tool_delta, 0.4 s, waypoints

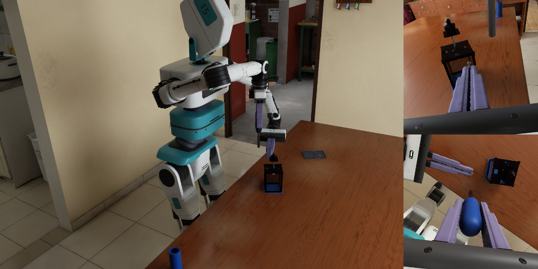R 223 659 1555, 0 100 0, -9 0 -100, 32. L 273 832 1567, -26 32 -91, -96 2 28, 2. Base. Camera 1700, -2 41 91, 100 5 0

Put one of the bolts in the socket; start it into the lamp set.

R500500499500500500490 L519534484495514498499 B500500500
